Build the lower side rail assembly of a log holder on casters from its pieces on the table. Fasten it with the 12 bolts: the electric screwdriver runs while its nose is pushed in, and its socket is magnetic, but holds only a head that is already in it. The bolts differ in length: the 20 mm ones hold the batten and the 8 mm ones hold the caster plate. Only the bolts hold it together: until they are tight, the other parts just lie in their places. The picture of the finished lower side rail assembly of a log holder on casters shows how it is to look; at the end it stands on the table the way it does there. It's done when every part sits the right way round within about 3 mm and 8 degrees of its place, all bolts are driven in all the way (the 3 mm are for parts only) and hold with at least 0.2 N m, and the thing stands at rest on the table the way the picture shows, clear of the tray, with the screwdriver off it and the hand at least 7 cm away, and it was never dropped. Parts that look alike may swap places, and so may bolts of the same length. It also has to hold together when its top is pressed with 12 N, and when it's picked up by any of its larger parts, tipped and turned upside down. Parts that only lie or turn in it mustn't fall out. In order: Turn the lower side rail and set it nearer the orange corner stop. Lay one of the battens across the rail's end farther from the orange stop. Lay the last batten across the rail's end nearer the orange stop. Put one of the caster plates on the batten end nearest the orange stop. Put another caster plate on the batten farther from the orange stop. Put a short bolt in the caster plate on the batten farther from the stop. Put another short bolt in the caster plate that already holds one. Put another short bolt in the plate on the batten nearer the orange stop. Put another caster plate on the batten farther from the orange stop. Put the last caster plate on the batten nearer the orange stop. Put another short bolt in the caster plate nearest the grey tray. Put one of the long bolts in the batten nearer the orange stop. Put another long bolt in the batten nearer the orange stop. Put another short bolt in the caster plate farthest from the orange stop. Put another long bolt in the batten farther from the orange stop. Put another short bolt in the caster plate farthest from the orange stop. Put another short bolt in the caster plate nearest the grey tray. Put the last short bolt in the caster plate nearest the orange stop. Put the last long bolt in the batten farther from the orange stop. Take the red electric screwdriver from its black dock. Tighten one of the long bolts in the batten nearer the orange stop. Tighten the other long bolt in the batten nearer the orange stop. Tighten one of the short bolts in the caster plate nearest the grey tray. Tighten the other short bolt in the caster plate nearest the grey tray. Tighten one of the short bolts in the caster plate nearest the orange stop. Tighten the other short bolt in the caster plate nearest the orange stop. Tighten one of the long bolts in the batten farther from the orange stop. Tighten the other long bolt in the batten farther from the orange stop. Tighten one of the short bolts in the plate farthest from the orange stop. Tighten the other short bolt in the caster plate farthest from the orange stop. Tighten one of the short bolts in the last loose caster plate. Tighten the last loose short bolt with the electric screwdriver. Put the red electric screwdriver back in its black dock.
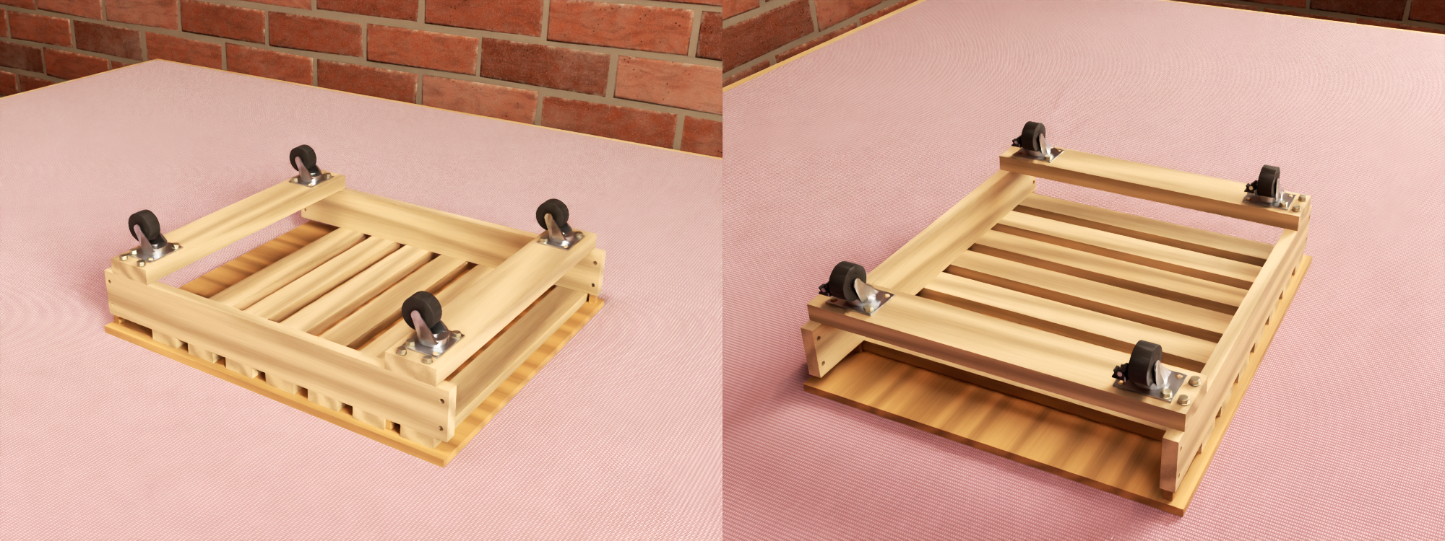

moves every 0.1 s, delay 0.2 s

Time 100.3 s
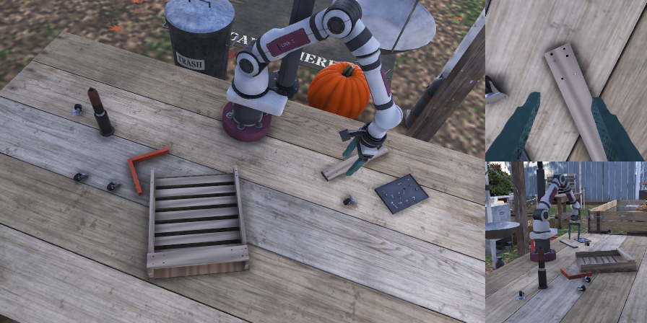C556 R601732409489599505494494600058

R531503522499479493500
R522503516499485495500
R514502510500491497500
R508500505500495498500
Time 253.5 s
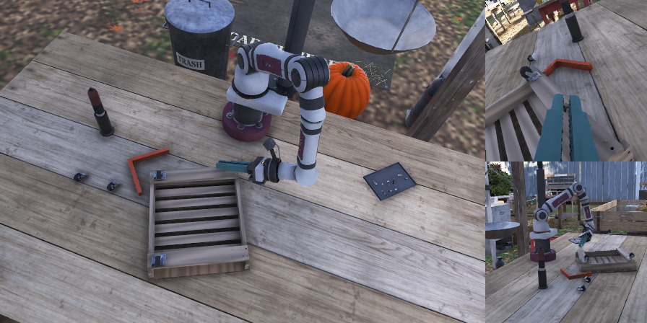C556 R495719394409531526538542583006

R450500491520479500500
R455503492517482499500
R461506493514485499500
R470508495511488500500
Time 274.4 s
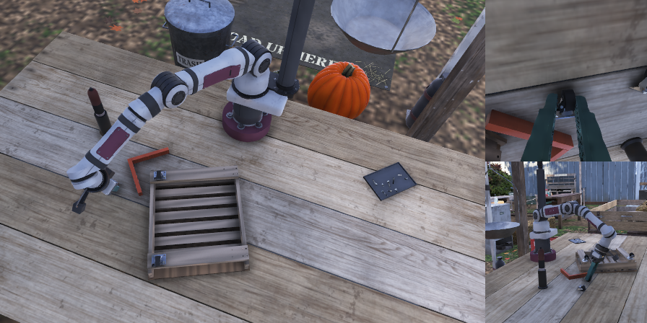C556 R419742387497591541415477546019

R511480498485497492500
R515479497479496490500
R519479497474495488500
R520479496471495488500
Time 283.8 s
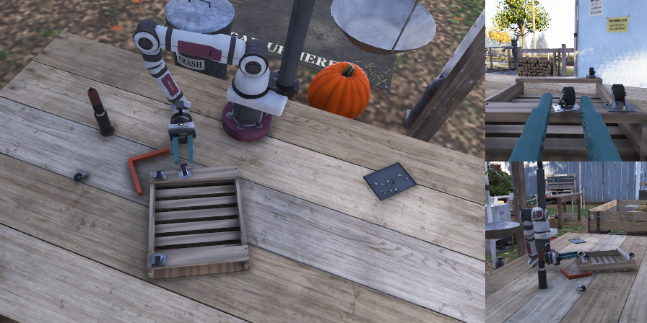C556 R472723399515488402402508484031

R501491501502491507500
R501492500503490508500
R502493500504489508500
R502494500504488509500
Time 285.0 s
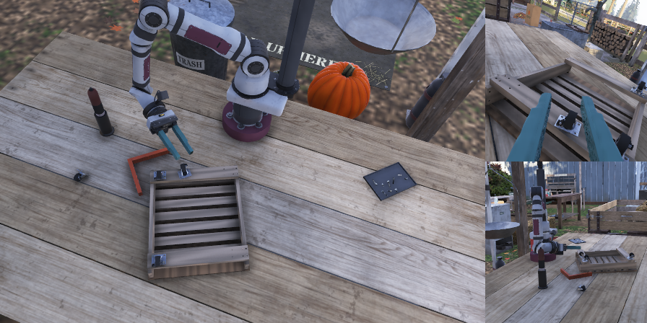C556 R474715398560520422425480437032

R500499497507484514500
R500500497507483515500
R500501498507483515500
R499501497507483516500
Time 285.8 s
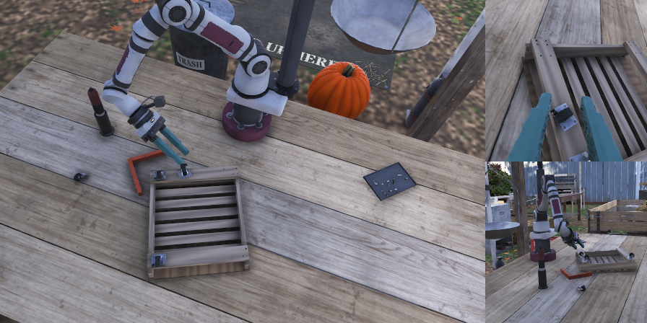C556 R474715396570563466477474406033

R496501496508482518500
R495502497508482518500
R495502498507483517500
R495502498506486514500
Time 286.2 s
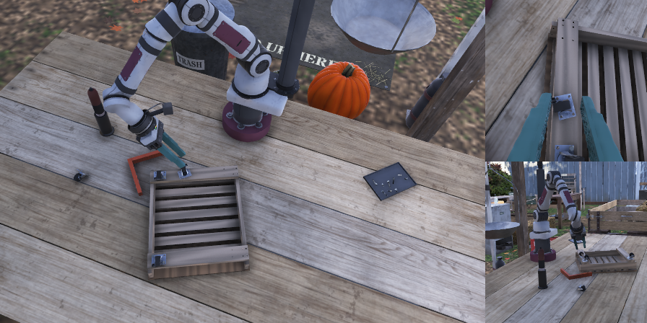C556 R473715394556583492510484402033

R496502499505490510500
R497501499504494507500
R499500499502497504500
R500500500500498502500
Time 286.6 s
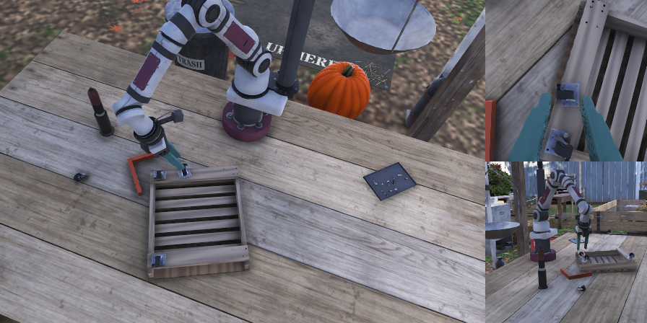C556 R471716393536593510533497406033

hold
R500500500
hold
hold
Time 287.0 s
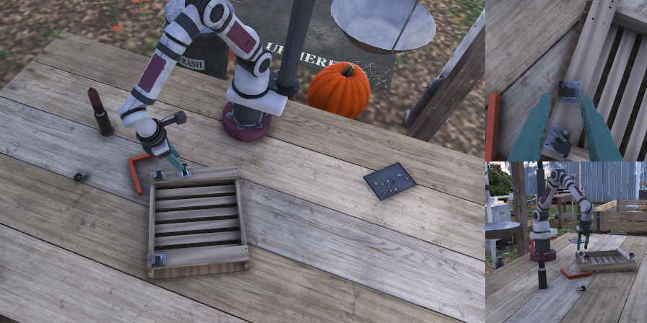C556 R470716393532594512536500407033

hold
R501503500
R503507501
R504512502
R505517502500499500500
R506516502
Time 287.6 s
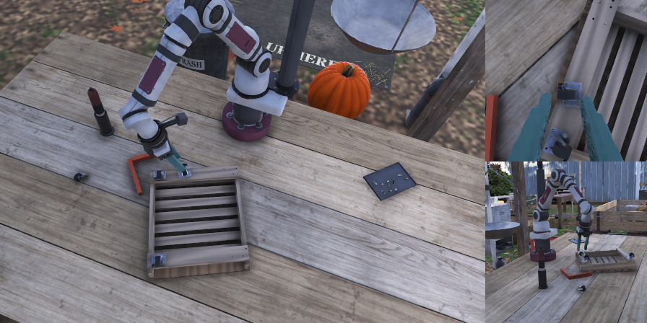C556 R471718393532594512536500407033

R504511501
R502506501
R501502500
hold
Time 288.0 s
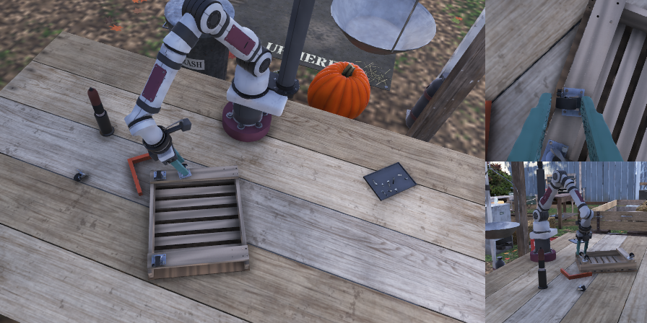C556 R473724394532594513537500407033

R500499500500500500467
R500500500
hold
hold
hold
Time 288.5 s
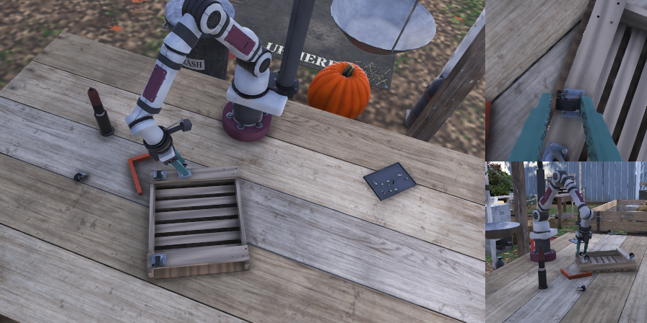C556 R473725394532594513537500407026

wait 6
R500499500
R500498500
R500496500500499500500
R501492498500497500500
R503490495499494501500
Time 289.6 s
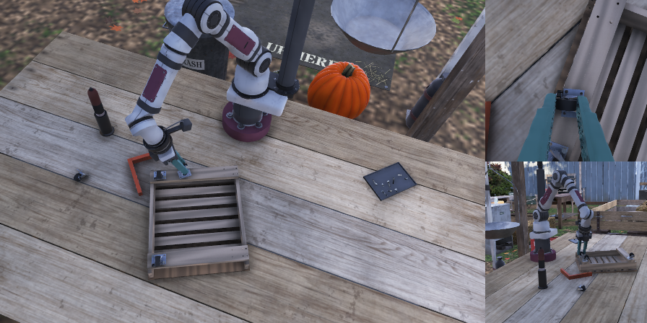C556 R473724394532594513537500407023

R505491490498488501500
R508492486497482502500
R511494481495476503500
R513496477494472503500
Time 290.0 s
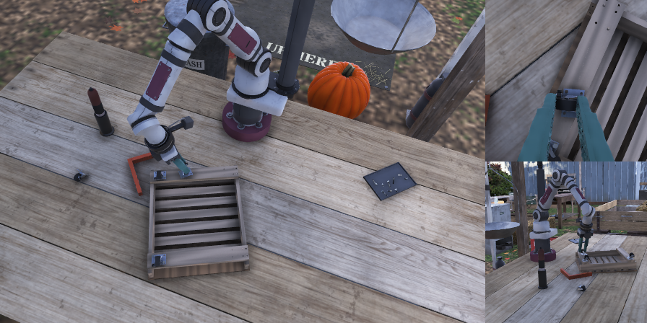C556 R475720392530594514547499412023

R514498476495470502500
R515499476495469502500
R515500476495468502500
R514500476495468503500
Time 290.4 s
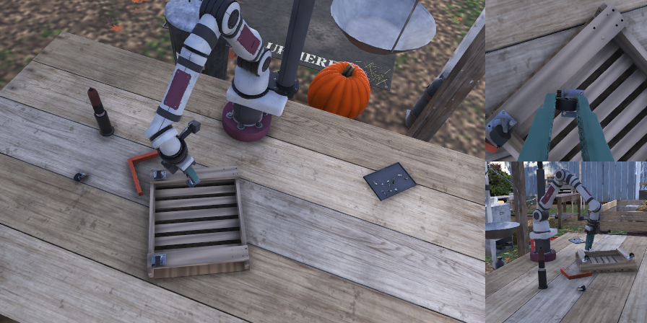C556 R480718383519597518578496438023

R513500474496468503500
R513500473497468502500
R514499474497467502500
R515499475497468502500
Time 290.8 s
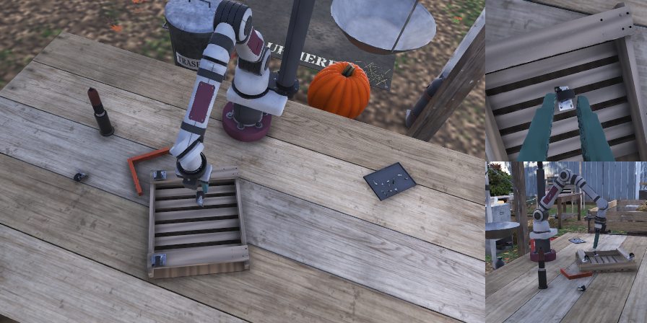C556 R487718372506598518598498482018

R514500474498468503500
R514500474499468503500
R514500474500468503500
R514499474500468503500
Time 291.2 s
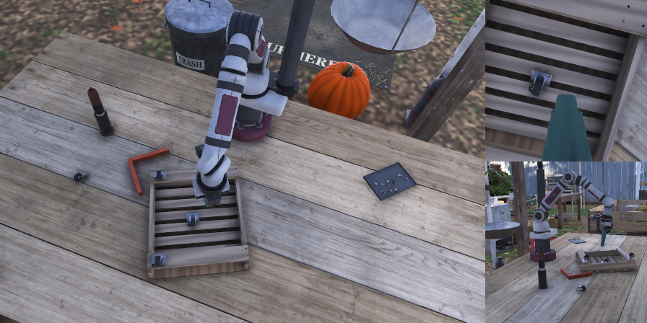C556 R494718361493599515595502531000

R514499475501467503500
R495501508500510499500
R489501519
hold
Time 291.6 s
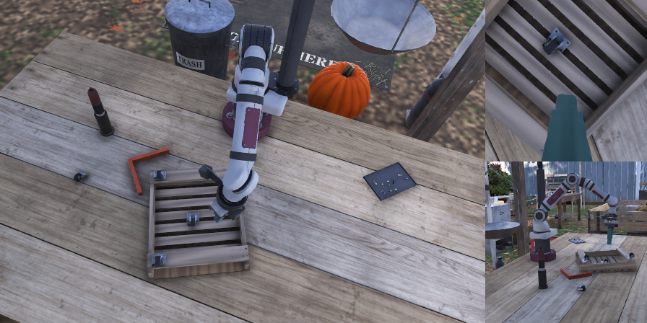C556 R500718350482598510568505573000

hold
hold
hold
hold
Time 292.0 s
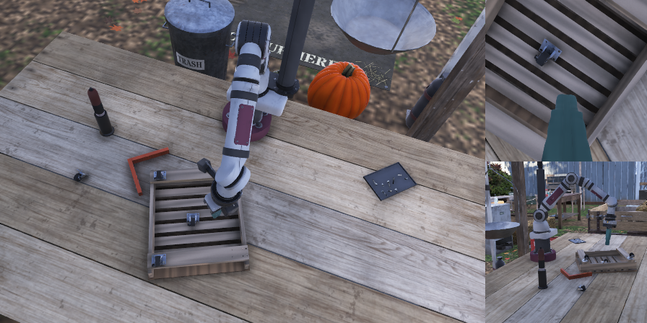C556 R498718355487598513582504557000

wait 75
R499499500500501500514
R496501501500505500508
R491504501500510500516
R485509502500516500500
R479513504500521500509
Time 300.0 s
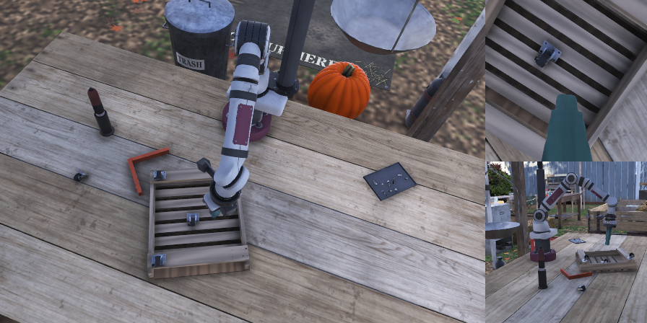C556 R497718355487598513584504554000

R476516504500524500500
R476518504500524500500
R481516503500519500500
R487511502500513500500
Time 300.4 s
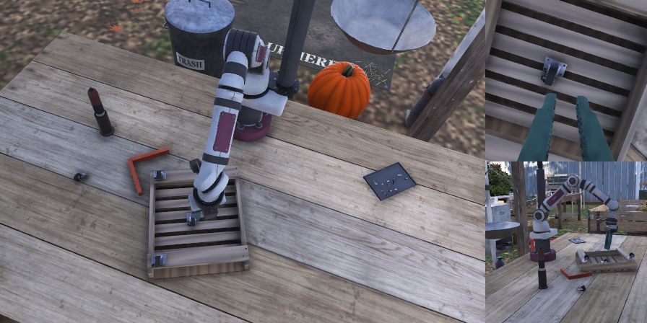C556 R488723356492598517596503527023

R493506501500507500500
R497502500
R500500499500500500504
hold
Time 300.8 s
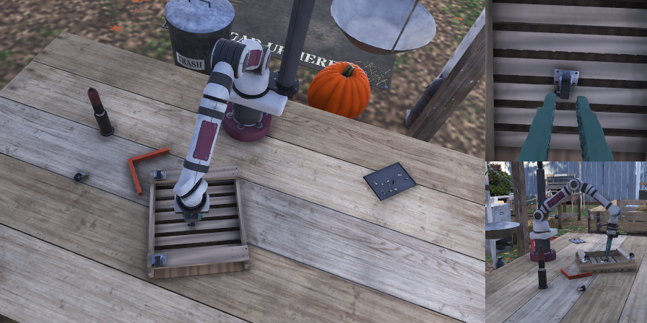C556 R482729357497598519600502506023

R500500500
hold
R500500500500500501497
hold
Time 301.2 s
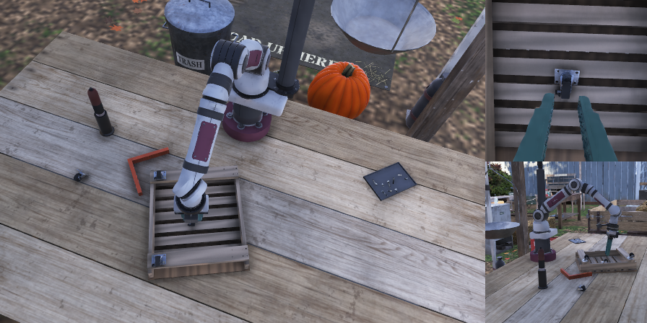C556 R482729356497598519600502506027

R500500500500500500500
hold
hold
hold
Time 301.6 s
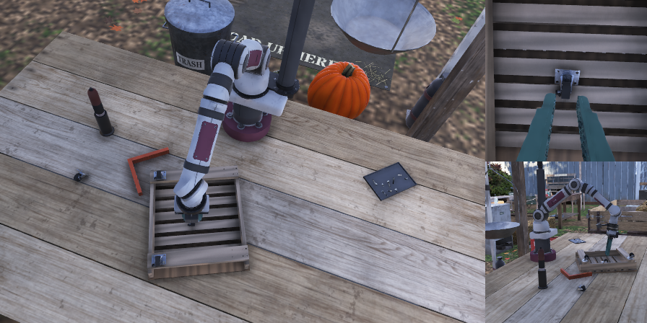C556 R482729356496598519600503506024

hold
R500503501
R500507502
R499512502
R499517502
R500516503
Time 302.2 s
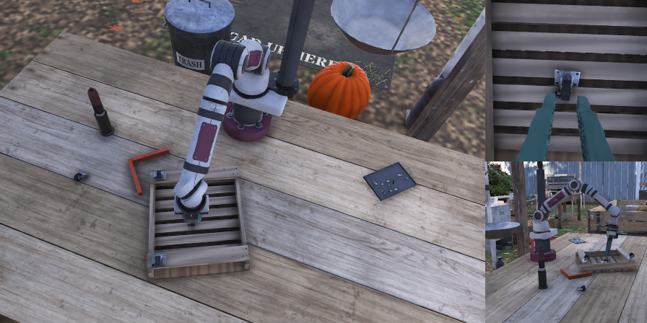C556 R482730357496598519600503505024

R500511502
R499506501
hold
R500500500
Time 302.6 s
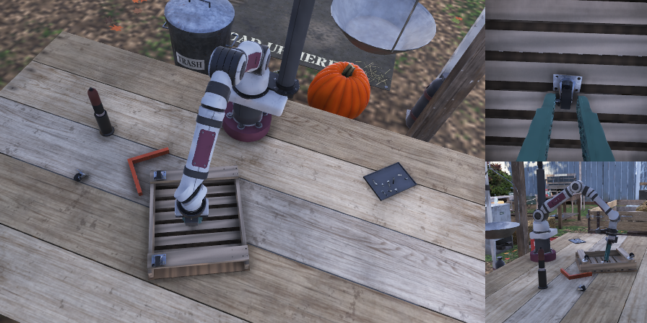C556 R482736358496598519600503505024

R500500500500499500493
hold
R500500500500500500500
R500499500500500500493
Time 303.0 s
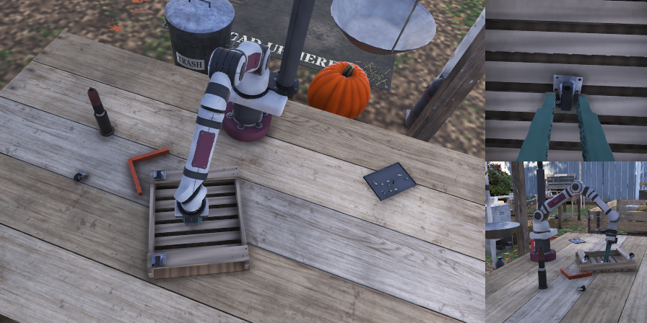C556 R482737358496598519600503506024

R500499500500500500493
R500500500
R500500500500500500496
hold
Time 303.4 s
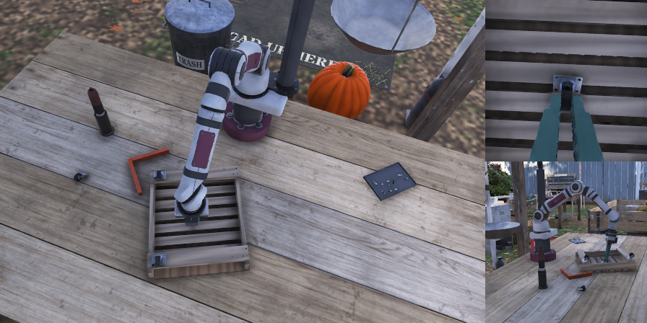C556 R482737358496598519600503506011

R500500500500500500496
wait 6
R500499500
R500497499
R502493498499500500500
R504488495498500500500
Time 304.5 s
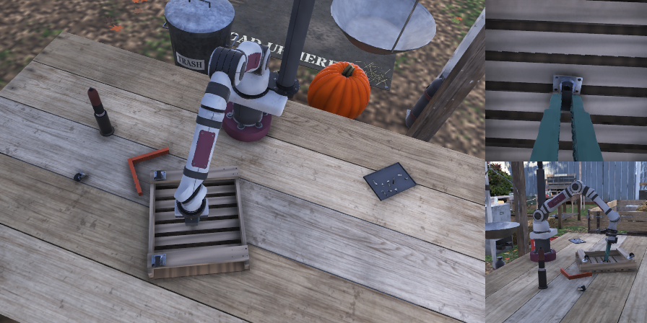C556 R482737358496598519600503506010

R508483490495500500500
R515478486492499501500
R522476480489499500500
R528477473486499499500
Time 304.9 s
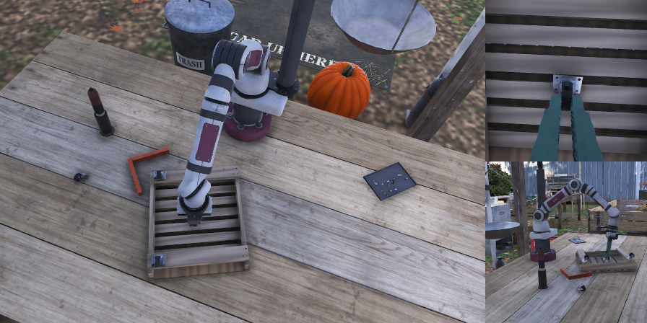C556 R484731355496599513600504506010

R533479468483498498500
R538481465481498498500
R537486467482498497500
R532492472484498496500
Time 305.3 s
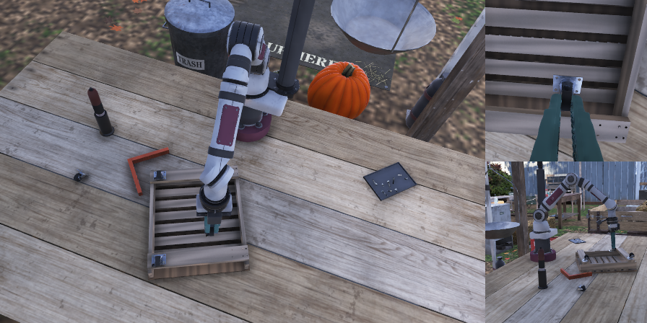C556 R498721343497600491600504508010

R526498477487498496500
R519504483490498496500
R511507490494499497500
R505507496497500499500
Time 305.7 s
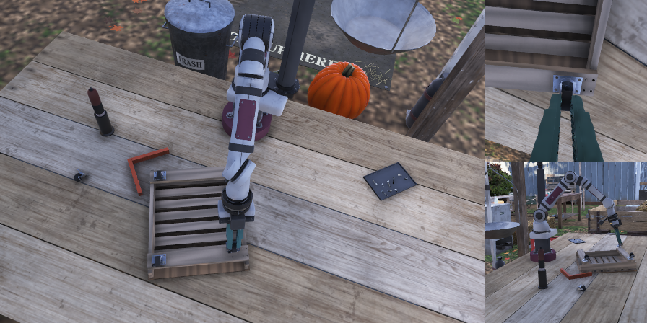C556 R511718332502596470599501510010

R502505499
hold
hold
hold
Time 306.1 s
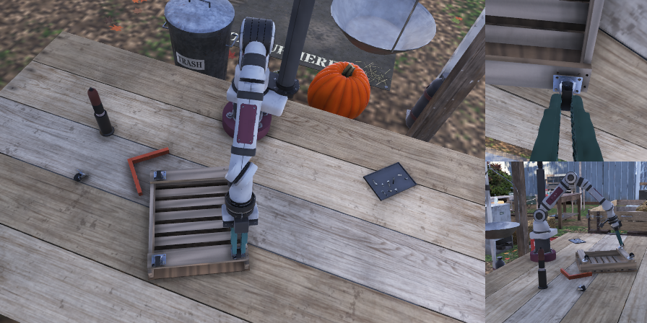C556 R513721331504594466599500510010

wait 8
R500501501
R500503502
R500504501
R500504500
R500503499
R500503499
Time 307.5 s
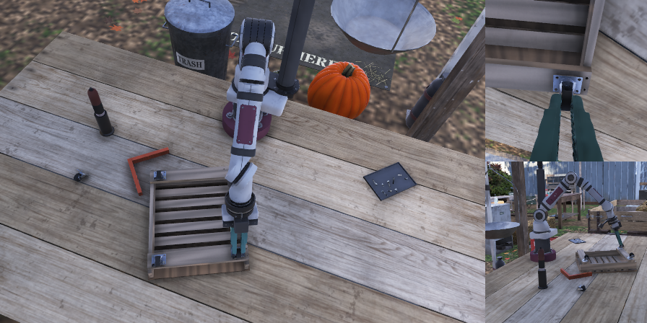C556 R513722331504594466599500510010

hold
R500502500
hold
hold
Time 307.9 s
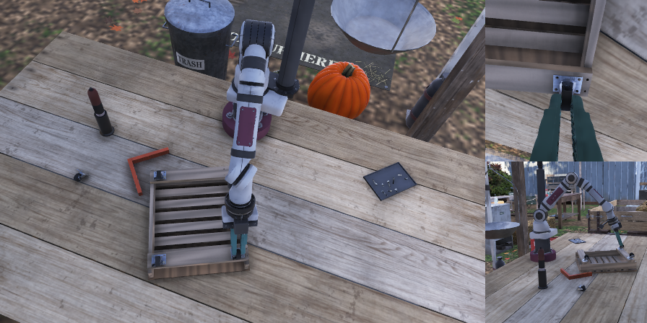C556 R513723331504594466599500510010

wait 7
R500502500500500500514
R500502500500500500511
hold
hold
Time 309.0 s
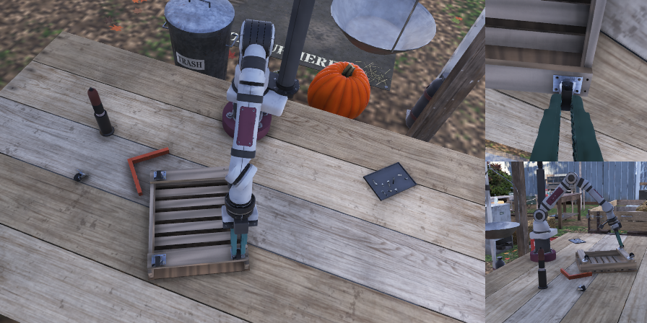C556 R513723331504594466599500511014

hold
R500500500
hold
hold
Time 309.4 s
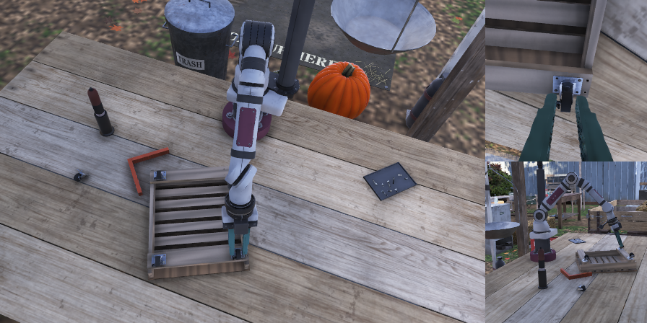C556 R513723331504594466599500511021

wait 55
R500499500
R500497501
R500495502
R500494503
R500492503
R499491503
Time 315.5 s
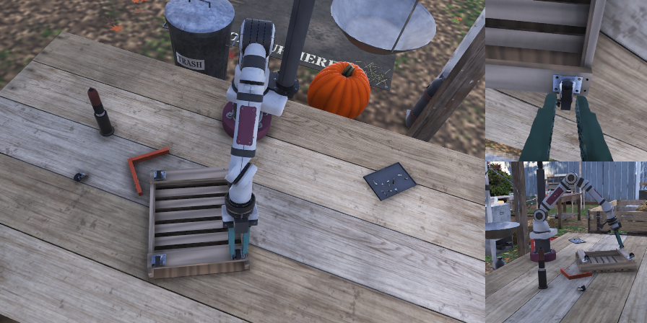C556 R513722331504594466599500511021

R497493503500501501500
R492496505
R485498508502502501500
R477500513503504502500
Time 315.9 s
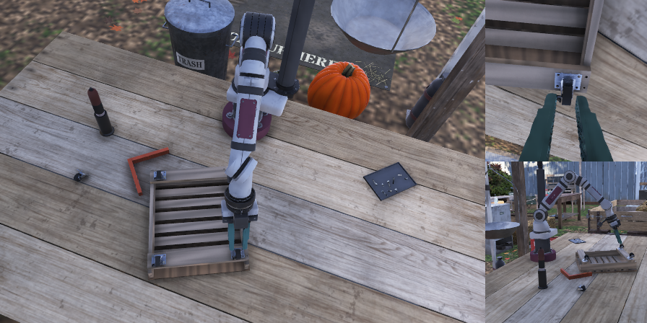C556 R513719333503594466600500510021

R468501517503506503505
R459500521504508504500
R453501524505508505503
R451503525506508505500
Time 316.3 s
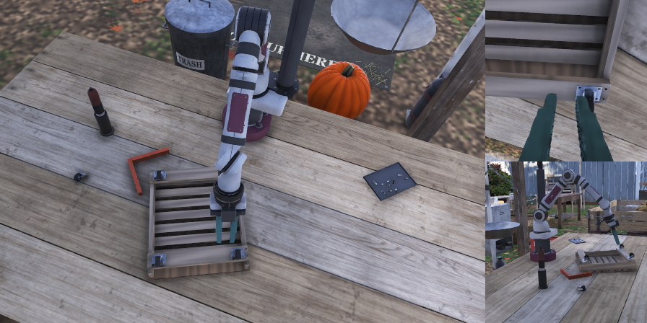C556 R503718338499595469600503505021

R451505526506509504500
R451506526506509504500
R451506527507509504503
R450505527507509504500
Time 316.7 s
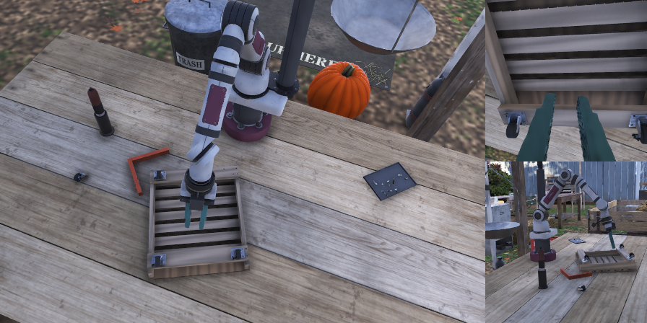C556 R482719348490597476599508493024

R450505527507509503504
R450505527507509503500
R451506527507509503500
R452507527507509502500
